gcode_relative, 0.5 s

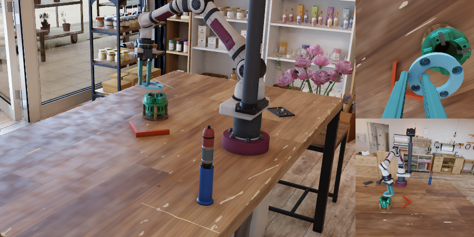R 468 -32 162, -7 17 -98, -60 -79 -9, 22. Camera -580 1514 665, 47 -82 -33, -86 -51 3

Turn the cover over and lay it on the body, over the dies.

G91 G1 X6.8 Y-25.9 Z-23.6 A-6.9 B6.5 C1.7 S0.0
